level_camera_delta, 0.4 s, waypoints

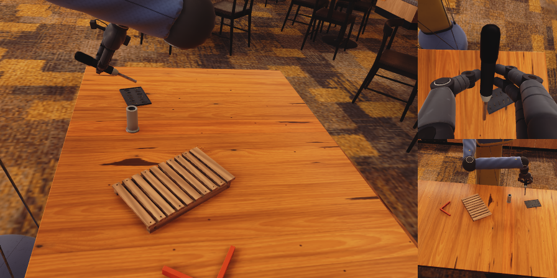R -335 525 1125, -45 88 14, -6 -18 98, 23, tips 0 -23 175, 15 22 177, -15 22 177. Base. Camera 708, 6 58 81, 100 -10 0

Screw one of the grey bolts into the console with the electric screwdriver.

R475507525489474491485t500520492i500486496m500485495 B500500500
